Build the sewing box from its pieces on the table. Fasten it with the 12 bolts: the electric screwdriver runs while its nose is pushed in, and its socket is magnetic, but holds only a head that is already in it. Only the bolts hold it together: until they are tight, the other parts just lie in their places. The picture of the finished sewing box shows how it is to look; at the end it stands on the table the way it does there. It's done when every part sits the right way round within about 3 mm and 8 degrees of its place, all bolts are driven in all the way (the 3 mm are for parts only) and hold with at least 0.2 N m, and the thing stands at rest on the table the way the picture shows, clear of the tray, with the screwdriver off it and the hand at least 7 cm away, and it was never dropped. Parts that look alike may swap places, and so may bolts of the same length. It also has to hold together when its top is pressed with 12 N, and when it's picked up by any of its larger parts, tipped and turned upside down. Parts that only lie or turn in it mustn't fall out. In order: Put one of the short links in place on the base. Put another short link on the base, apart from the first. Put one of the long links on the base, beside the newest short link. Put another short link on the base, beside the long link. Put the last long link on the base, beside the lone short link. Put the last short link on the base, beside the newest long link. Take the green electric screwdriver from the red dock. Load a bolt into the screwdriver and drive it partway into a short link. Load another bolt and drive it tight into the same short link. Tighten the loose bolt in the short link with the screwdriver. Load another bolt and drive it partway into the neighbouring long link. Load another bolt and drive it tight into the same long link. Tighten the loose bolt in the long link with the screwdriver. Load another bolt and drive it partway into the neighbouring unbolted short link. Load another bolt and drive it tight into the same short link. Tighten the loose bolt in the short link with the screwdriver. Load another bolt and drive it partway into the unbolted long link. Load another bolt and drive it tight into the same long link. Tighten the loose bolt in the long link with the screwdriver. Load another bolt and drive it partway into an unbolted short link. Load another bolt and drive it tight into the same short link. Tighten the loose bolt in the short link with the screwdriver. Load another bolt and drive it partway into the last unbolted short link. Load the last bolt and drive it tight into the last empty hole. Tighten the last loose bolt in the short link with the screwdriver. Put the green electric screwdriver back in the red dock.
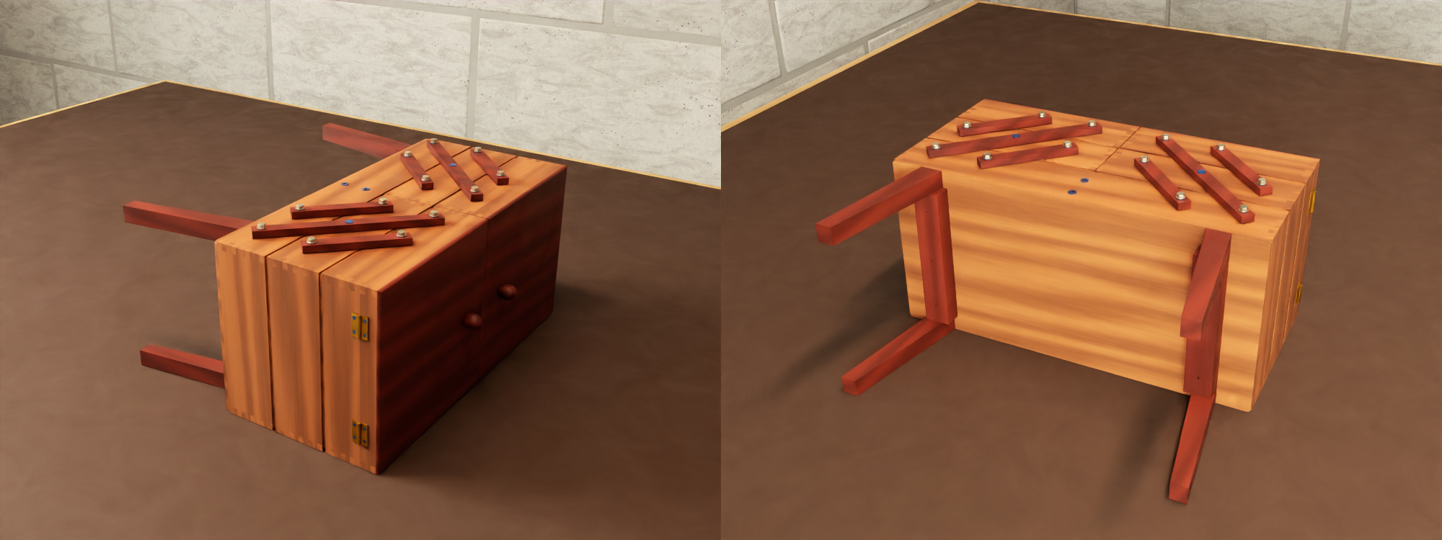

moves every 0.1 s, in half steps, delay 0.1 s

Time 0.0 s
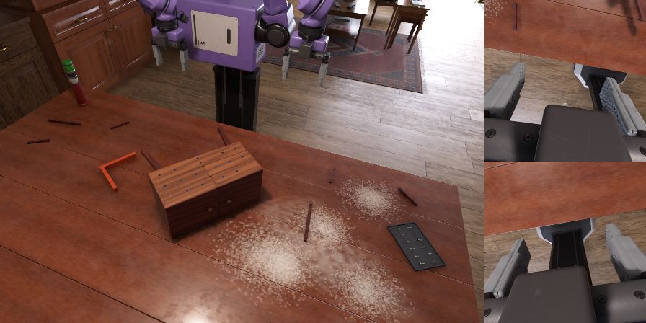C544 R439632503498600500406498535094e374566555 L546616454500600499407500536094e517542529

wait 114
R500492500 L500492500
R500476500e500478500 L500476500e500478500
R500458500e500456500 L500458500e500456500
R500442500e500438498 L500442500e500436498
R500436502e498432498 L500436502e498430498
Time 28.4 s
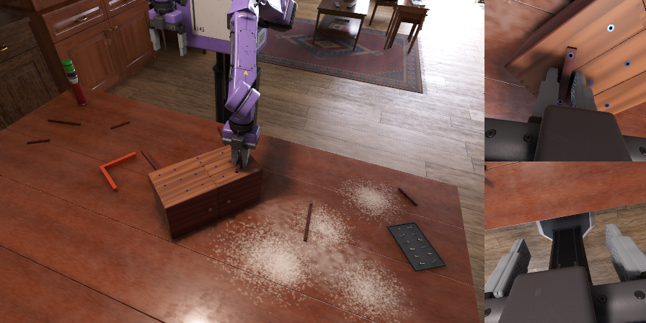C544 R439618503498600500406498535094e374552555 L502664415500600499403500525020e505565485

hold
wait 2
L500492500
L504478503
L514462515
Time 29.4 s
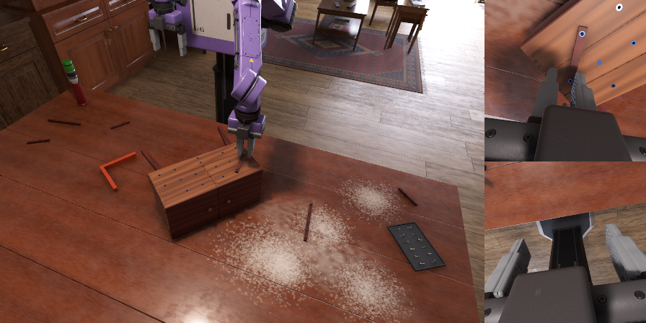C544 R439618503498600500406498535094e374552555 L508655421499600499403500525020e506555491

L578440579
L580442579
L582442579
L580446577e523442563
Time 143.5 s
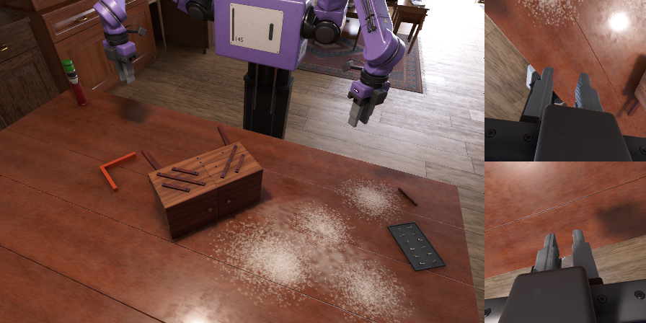C544 R404635481498600501412498547020e395565563 L587637432500600499410499457030e564530494

R465502559500514500500 L438500473500514500500
R465500559500514500500 L436500473500514500500
R471502552500512500500e488550557 L445500478500512500500
R479500537502508500500 L460500485500508500500
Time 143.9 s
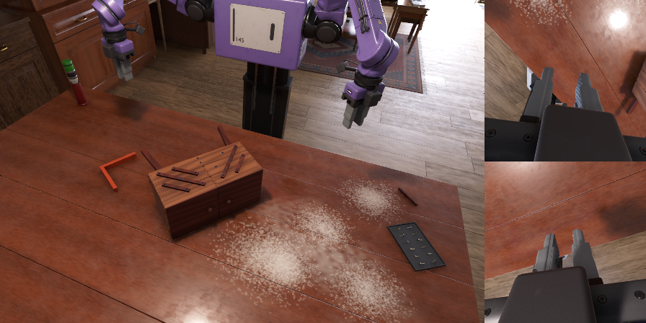C544 R400635487498600500414498552020e393570569 L580637429500600499408500462030e563531493

R490500523502506500500 L477500492
L489500494500502500500
hold
R500500502
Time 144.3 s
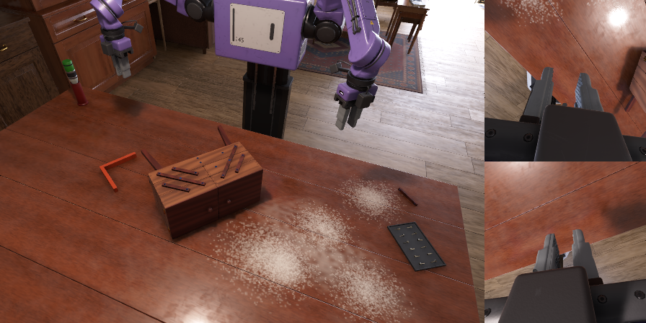C544 R398635491498600501416498555020e392575575 L576637428500600499407500464030e561532492

hold
hold
hold
hold
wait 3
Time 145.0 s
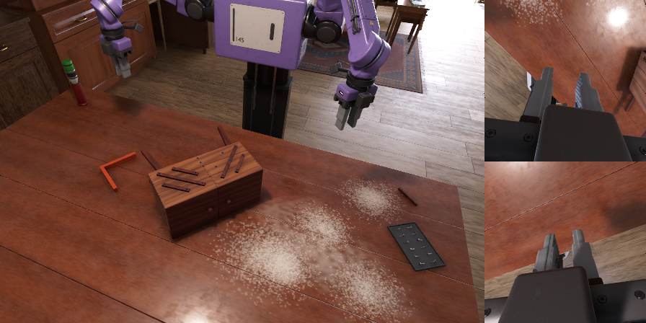C544 R398635491498600501416498555020e392575575 L576637428500600499407500464030e561532492

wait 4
L513508498
L529518495
L552534491500498500500
L571548488500498500536
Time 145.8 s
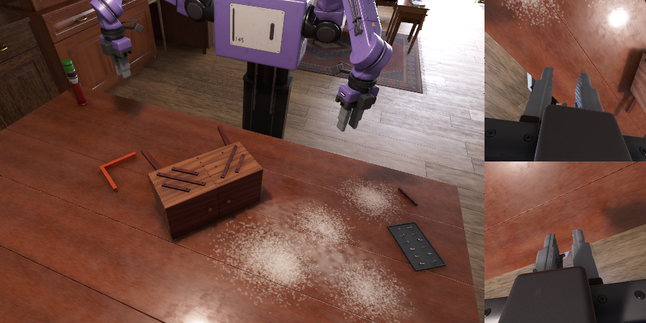C544 R398635491498600501416498555020e392575575 L579639427500600499407500464030e563532490

L586564485500498500500
L596576482500498500500
L600582483500496500500
L602586483
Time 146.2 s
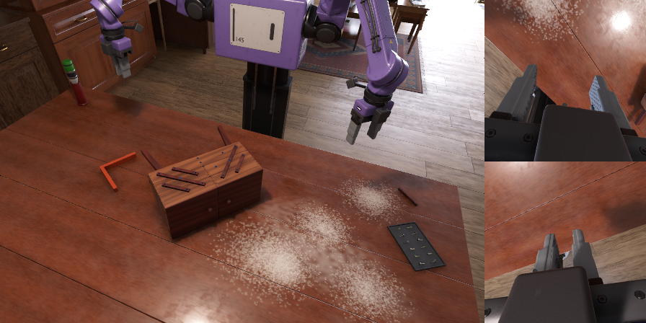C544 R398635491498600501416498555020e392575575 L594650424500600500407499463066e572537480

L604586484498496498500
L604588484
L605588482498496498500
L605590482
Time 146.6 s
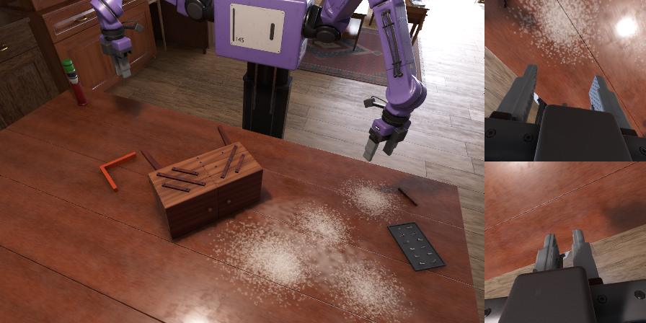C544 R398635491498600501416498555020e392575575 L610664422500600500408500461066e584545470

L605592482
L603592481498496500500
L598588483
L590582483
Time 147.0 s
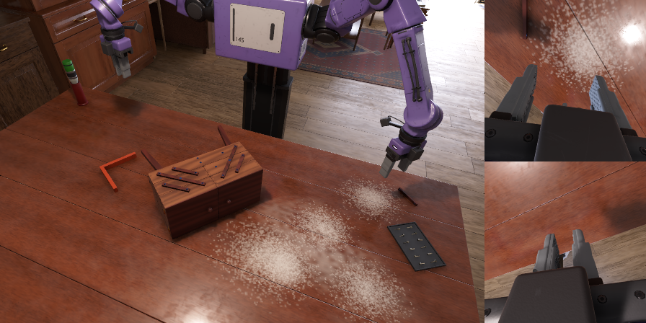C544 R398635491498600501416498555020e392575575 L626678419500600500409500460066e597558463

L577572487
L565562489500498498500
L548548492
L534536494
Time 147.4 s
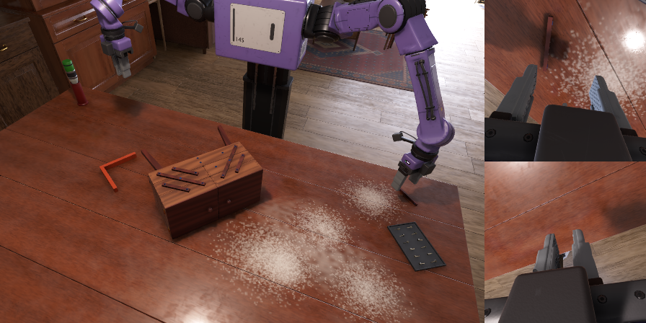C544 R398635491498600501416498555020e392575575 L637689418500600500409500459066e605570459

L519522497
L508510499498500500500
hold
L500500500
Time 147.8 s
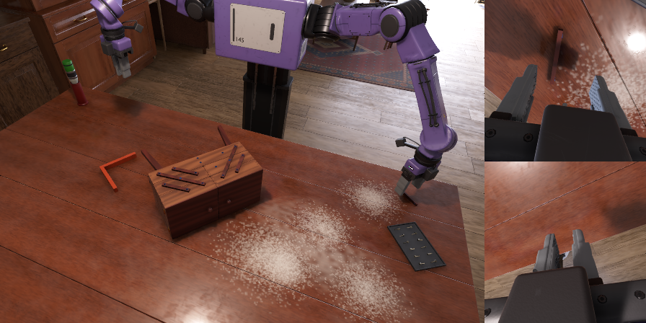C544 R398635491498600501416498555020e392575575 L640692417500600500409500459066e607573459

hold
hold
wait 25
L502500500500500500470
L508504501
